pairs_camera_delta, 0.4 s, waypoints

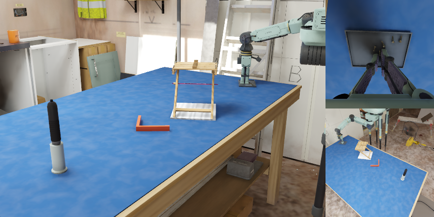R 474 -161 2076, 1 95 32, -14 32 -94, 6. Base. Camera 529, -1 -95 -32

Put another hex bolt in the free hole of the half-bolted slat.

position x=-50 y=-34 z=-72 rotation rx=-0.9 ry=-23.9 rz=-7.9 grip=-2 | base forward=+0 left=+0 turn_left=+0.0
